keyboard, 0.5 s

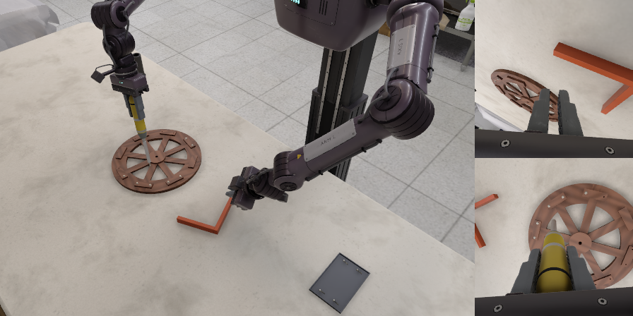R -306 731 931, 9 97 -23, -78 21 59, 29. L -26 882 755, -48 72 50, -33 38 -86, 9. Base. Camera 1739, -1 70 71, 100 1 0

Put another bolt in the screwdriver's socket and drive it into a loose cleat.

R> a91 f21 w8 i8 e22 j1 x29 L> d97 f1 s61 i8 q34 l26
